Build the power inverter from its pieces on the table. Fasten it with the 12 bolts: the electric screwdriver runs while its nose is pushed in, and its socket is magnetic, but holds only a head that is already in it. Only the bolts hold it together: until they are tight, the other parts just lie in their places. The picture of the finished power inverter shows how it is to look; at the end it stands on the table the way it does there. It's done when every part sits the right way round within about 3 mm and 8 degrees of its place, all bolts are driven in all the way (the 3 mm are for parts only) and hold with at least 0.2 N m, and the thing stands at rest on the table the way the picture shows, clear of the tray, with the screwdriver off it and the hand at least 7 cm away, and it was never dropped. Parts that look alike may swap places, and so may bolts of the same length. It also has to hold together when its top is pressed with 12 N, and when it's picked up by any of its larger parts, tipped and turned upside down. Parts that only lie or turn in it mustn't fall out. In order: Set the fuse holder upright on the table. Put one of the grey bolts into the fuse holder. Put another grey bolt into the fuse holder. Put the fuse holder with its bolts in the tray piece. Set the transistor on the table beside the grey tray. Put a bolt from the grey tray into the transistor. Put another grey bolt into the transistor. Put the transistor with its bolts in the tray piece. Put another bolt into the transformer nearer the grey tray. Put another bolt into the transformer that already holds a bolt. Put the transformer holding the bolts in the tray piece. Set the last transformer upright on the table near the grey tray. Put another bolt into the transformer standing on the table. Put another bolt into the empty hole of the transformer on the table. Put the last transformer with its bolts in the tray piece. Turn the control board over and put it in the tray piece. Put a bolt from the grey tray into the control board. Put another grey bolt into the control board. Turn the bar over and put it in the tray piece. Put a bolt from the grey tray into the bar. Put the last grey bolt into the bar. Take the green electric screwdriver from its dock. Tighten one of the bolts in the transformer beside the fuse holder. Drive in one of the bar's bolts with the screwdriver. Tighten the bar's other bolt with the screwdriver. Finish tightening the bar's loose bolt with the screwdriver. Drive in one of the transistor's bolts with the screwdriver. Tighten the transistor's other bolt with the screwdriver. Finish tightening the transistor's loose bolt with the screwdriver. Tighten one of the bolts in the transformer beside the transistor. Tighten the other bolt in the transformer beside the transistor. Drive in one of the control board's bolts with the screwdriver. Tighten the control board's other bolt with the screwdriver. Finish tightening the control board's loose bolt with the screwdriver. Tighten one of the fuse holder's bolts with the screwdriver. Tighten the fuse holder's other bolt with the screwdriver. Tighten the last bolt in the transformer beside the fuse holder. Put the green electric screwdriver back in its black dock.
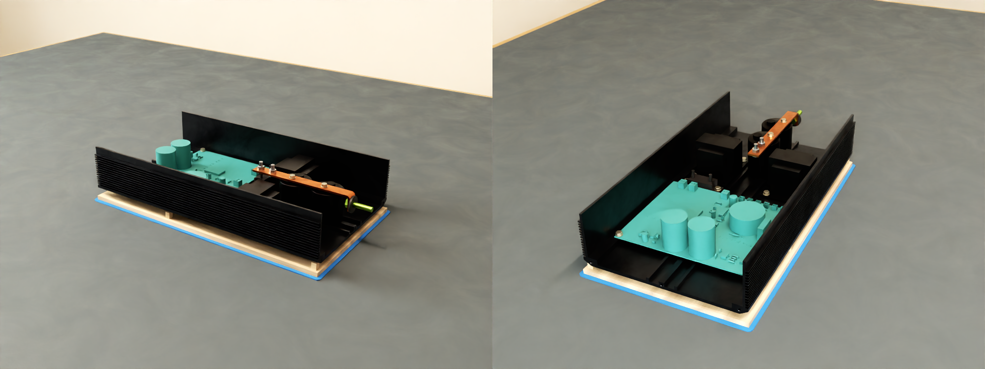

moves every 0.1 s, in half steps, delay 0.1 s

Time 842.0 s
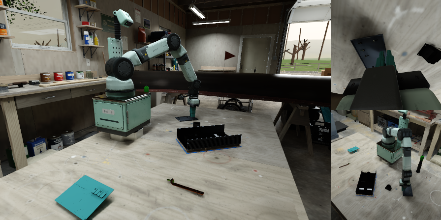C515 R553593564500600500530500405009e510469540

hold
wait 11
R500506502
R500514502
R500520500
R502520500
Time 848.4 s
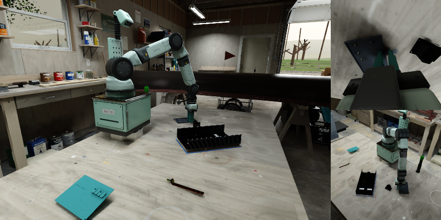C515 R548599553500600500530500405008e513469536

hold
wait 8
R500496500
R500492500500500500507
R496484502
R492476503500500500522
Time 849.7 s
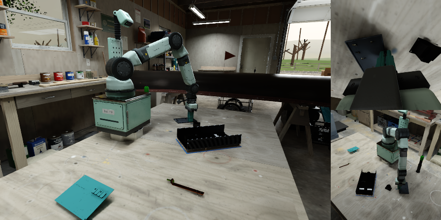C515 R548597553500600500530500405014e513467536

R485468508
R477462513500500500521
R472458517
R468462520500500502520
R468464520
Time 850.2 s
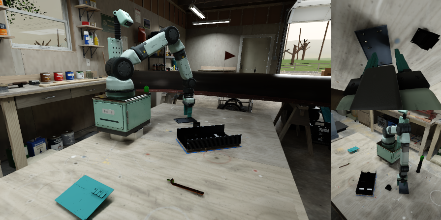C515 R542587556500600501530501405063e506458537

R470462521498500500506
R478468517
R483476512500500500500
R489484507
R494490505
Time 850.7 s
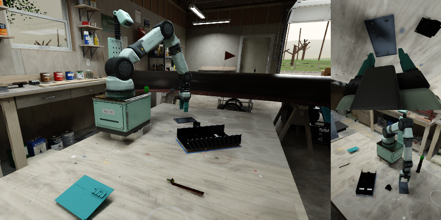C515 R536580560500600500530500405069e500452538

R498494502
hold
hold
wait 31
R500500502498498500500
R502502502496494498500
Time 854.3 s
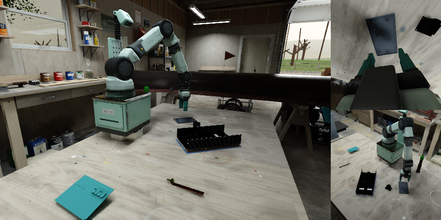C515 R536579561500600500531500405069e499451538

R502504502492488497495
R502504502486480498500
R504506504480470498489
R505508506474464497500
R505508506470460499493
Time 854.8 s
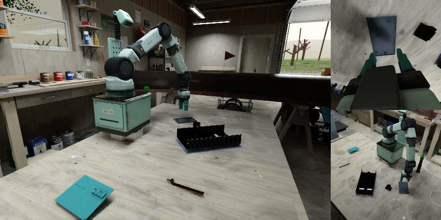C515 R537580562503599487548488413058e494456547

R507508505468456501500
R509510505466456504493
R505510506466458506500
R505510508465458508493
R507508507465460510500
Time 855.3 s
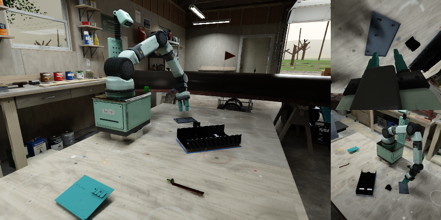C515 R538582563510591460578468447038e489468558

R505508508465462512493
R505508506463464514500
R505508506462464516493
R505508506462466518500
R505508508462466522495
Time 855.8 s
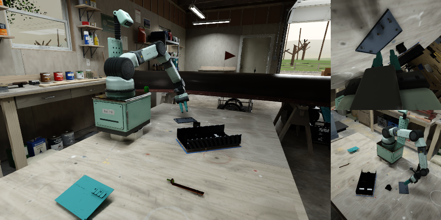C515 R539584565517577438593468485023e488480564

R505506508462468524500
R507508507462472522497
R507512507464476520500
R505514508472484517500
R505516508479488514500
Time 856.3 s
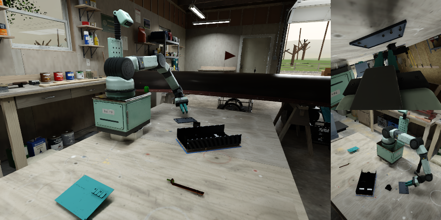C515 R541587567523554419597492522015e488503568

R504518504487492509500
R502520502
R500514500498498500500
R500506500
R500502500500500500500
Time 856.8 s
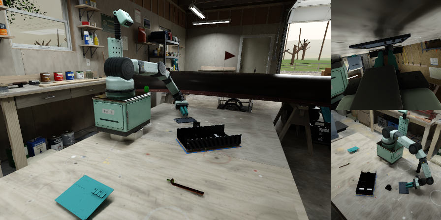C515 R541591568524548416596500527015e488511568

hold
R500500500
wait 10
R500500500500500500503
R500502500500502500500
R502504500500504500496
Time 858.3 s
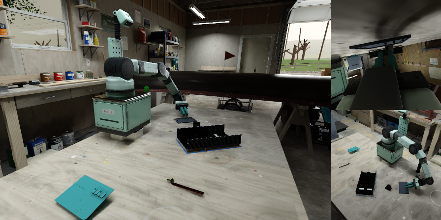C515 R541591568523548416596500527018e489512568

R504510502500506500500
R504516504500508500492
R502520502500508500500
R502518500500508500500
R500514500
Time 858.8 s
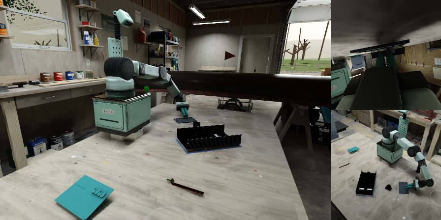C515 R542595569518548414598500520010e491521565

R500510500
R500506500
hold
hold
hold
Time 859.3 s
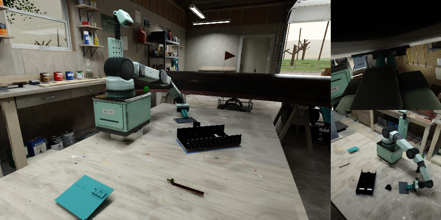C515 R542597569517548414598500519010e491523565

hold
R500500500500500500490
hold
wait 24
R500496500
R500488502
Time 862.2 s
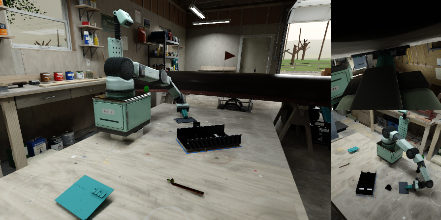C515 R542596569517548414598500519006e491523565

R500476500502500500500
R500466496
R499458492508502497500
R502452484513504493500
R505448473523508487500
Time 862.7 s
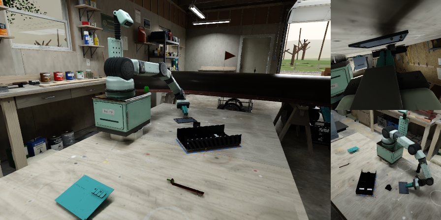C515 R543587567517553417598496518006e491505567

R508452465531510485500e495368489
R509462457538512484500
R507474449542516483500
R506486443544518483500
R506492441546520483500
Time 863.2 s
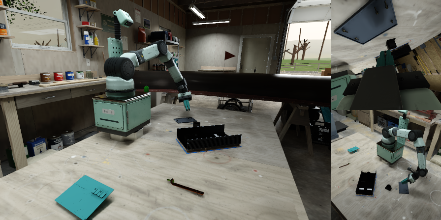C515 R545578554519576438597476500006e491471559

R506496443547522485500
R506498445545522487500
R508502447545522489500
R509506449545522491500
R507510449548524493500
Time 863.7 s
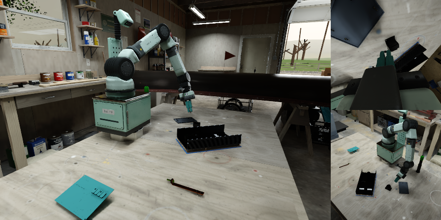C515 R547578538520594471590471467006e496453543

R503514451548524495500
R502516447546526497500
R503516449546526499500
R503522453542522501500
R506526461534518502500
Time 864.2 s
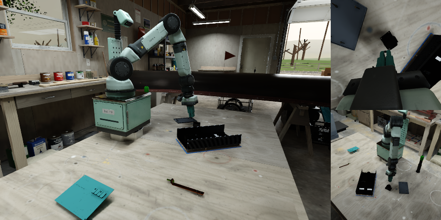C515 R547583525520598508578489439006e512448512

R505528469526514503500
R504528477520510502500
R501522488512506501500
R499516494
hold
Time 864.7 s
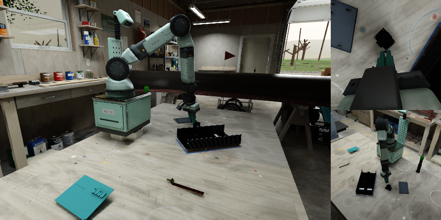C515 R548589520520596521573500431006e520454494

hold
R500500500
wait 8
R500506498
R500514496
R500524498
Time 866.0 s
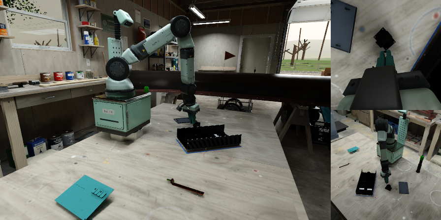C515 R548590519520596521573500431006e521455494

R500530498
R500528498
R498522500
R500514502
R502510502
